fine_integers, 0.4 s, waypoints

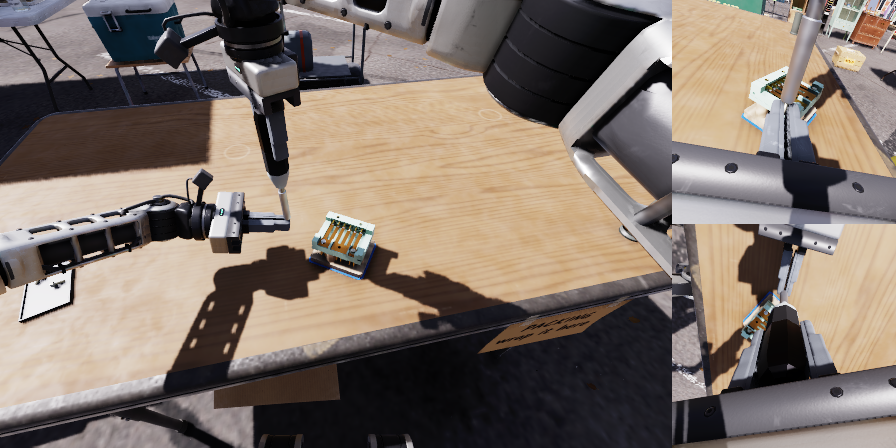R 476 89 264, -1 -1 -100, 83 55 -1, 34. L 474 98 94, 12 -98 -17, -99 -12 1, 3. Base. Head 0 49. Camera 118 0 500, 66 0 -75, 0 -100 0
47640,8885,26392,-14823,-27684,131,3350,47370,9753,9435,14360,-12581,11960,296,0,0,0,-26,8553

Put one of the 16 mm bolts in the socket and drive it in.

47621,8887,26530,-14830,-27692,112,0,47361,9767,9310,14368,-12576,11956,1695,0,0,3,-33,8553
